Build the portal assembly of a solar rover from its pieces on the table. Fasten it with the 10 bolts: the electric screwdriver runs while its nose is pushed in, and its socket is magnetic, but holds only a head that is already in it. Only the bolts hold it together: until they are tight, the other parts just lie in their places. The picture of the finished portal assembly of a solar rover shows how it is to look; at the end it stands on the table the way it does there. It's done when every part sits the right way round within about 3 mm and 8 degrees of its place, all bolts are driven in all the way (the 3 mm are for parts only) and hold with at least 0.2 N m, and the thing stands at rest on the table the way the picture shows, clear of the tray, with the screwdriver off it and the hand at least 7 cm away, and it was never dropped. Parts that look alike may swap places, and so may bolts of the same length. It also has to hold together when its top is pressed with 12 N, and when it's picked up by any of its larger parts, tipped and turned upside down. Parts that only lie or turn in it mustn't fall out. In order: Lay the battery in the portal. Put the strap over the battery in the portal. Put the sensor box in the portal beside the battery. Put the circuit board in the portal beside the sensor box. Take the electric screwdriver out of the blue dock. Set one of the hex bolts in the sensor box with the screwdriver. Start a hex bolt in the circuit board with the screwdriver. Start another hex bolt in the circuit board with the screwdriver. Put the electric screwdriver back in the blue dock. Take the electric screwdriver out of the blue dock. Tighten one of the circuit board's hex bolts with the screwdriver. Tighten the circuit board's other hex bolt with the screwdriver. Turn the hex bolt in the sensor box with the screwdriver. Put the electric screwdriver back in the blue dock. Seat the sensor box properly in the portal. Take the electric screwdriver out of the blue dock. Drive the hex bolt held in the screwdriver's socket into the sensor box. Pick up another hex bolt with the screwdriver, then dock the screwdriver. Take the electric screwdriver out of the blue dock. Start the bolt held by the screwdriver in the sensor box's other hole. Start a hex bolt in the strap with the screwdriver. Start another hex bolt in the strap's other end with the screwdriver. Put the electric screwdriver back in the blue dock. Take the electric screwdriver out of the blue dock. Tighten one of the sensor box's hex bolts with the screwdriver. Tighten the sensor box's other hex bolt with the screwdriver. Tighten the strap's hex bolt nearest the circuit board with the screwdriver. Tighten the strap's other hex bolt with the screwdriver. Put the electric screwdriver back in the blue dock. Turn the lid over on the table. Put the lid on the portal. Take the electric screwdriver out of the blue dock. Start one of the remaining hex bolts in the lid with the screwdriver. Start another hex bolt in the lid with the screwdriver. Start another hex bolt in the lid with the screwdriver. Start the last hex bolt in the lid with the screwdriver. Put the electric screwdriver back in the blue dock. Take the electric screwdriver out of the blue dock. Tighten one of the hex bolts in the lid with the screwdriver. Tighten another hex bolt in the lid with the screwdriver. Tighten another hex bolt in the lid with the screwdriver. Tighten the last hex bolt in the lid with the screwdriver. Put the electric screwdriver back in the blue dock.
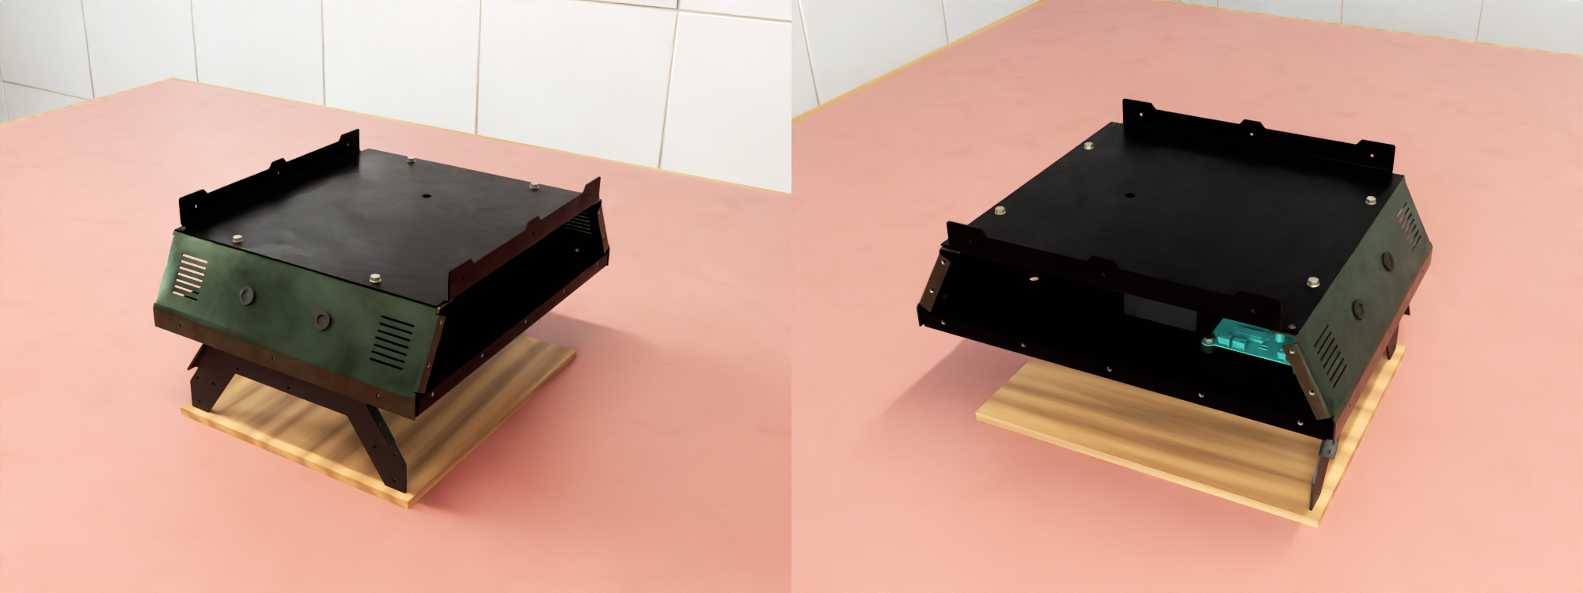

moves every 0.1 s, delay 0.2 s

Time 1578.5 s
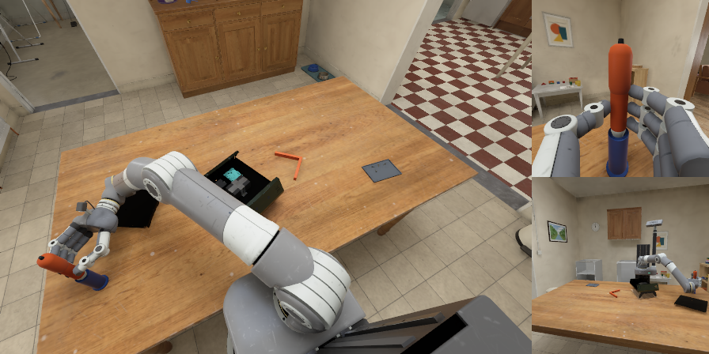C553 R367660294491497400400503509023t500474675i530520677m500520678r470521678e446605328

Rt500497500i500503500m500503500r500503500
Rt500496500i500504500m500504500r500504500
Rt500487500i500514500m500514500r500514500
Ri500515500m500515500r500515500
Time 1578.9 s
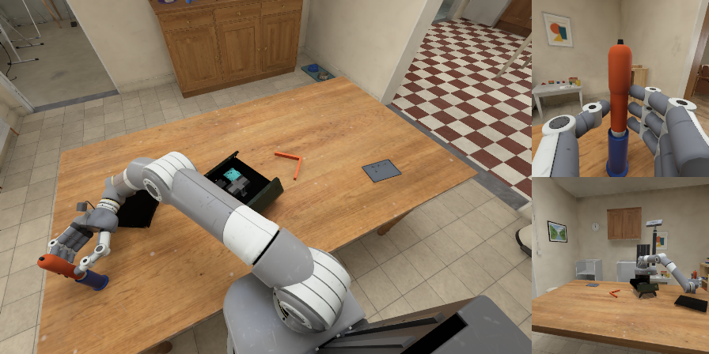C553 R367660294491497400400503509029t500471676i530523678m500523678r470524678e446605328

Ri500512500m500512500
Rt500496500
hold
hold
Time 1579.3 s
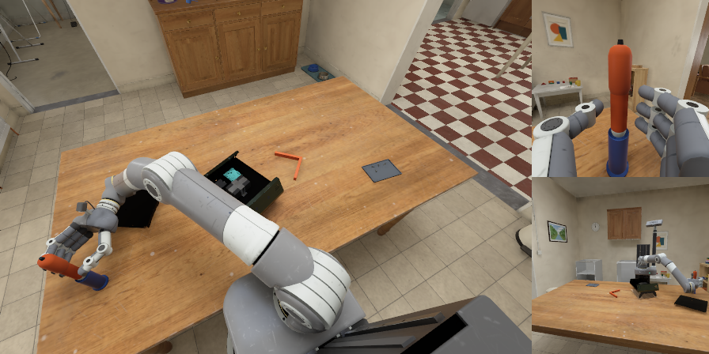C553 R367660294491497400400503509055t500459676i530538678m500538678r470538678e446605328

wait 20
R500498500
R500490499
R500481499
R502471501
R502465502
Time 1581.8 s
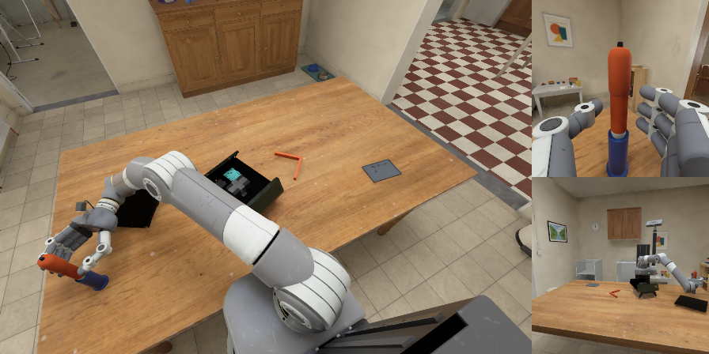C553 R367659294491497400400503509057t500459676i530539678m500539678r470539678e447603328

R501461500
R500459499e505473494
R500457501
R501457501
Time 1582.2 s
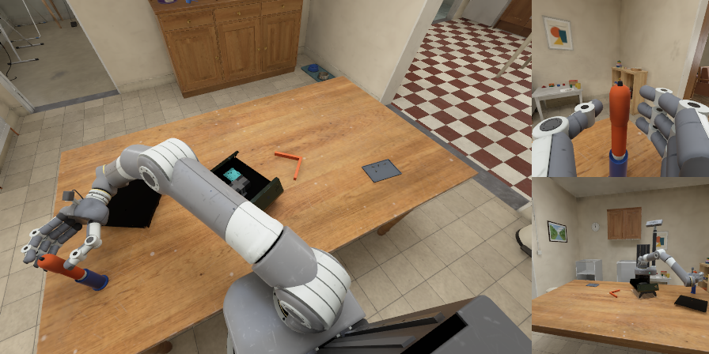C553 R367644294491498400400503509057t500459676i530539678m500539678r470539678e449592328

R501462500
R501469498
R500478499
R500486501
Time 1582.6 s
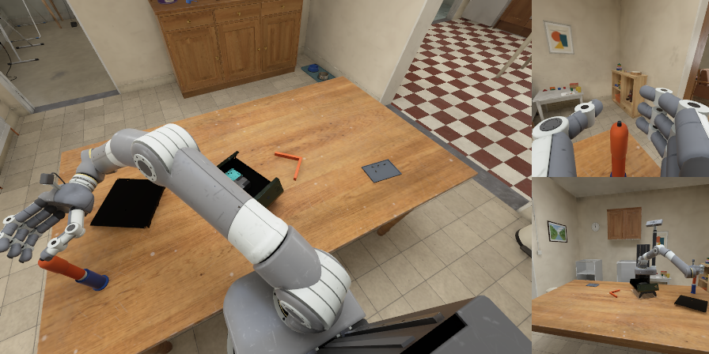C553 R368626294491498400400503509057t500459676i530539678m500539678r470539678e453581325

R500494501
hold
hold
hold
